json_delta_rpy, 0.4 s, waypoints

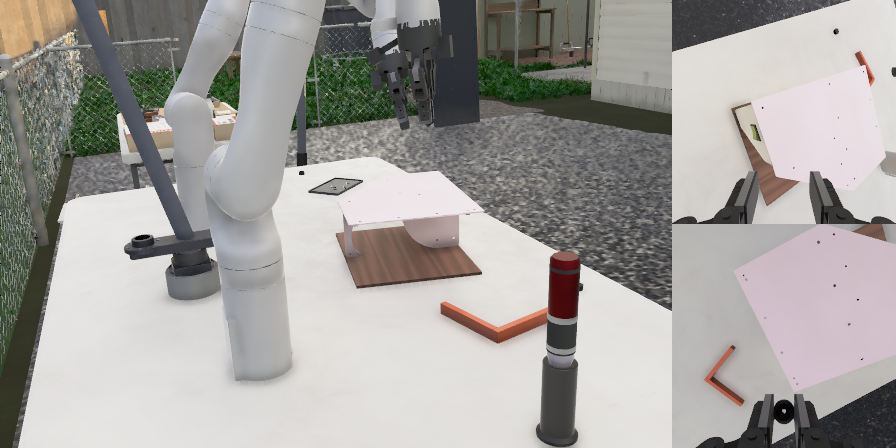R 428 -135 316, 3 -9 -100, 58 81 -6, 16. L 517 177 250, -8 -56 -83, -44 -72 53, 40. Camera -79 -1207 510, 28 91 -32, 95 -31 -6

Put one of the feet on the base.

{"right": {"position": {"x": 32.9, "y": -32.6, "z": -44.9}, "rotation": {"roll": 11.7, "pitch": 11.0, "yaw": -19.0}, "grip": 0.00}, "left": {"position": {"x": 34.4, "y": 40.9, "z": -55.9}, "rotation": {"roll": 11.8, "pitch": -12.2, "yaw": 11.0}}}
